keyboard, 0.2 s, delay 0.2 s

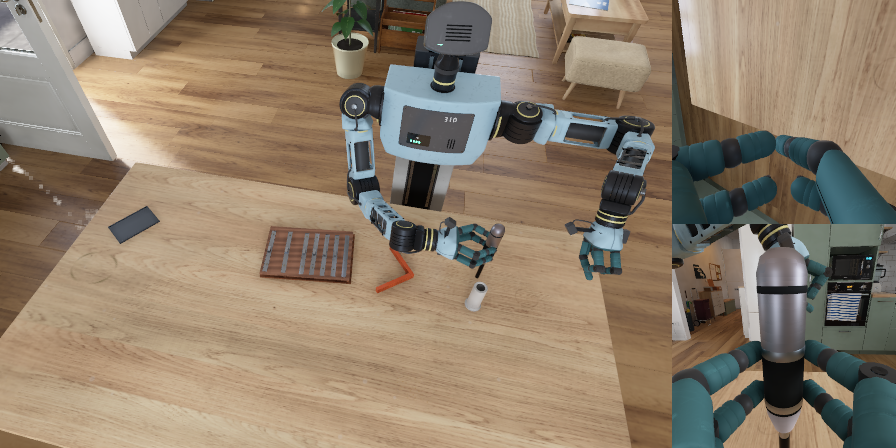R 388 896 659, 98 0 -17, -17 0 -98, 26, tips 18 -22 130, 19 20 130, -19 20 131, -19 -22 130. L 608 881 566, -9 88 -46, 11 47 88, 0, tips 1 0 132, 19 -13 105, -19 -13 106, -19 13 106. Base. Camera 1166, 0 77 64, 100 1 0

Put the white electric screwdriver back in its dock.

R> d1 f27 x15
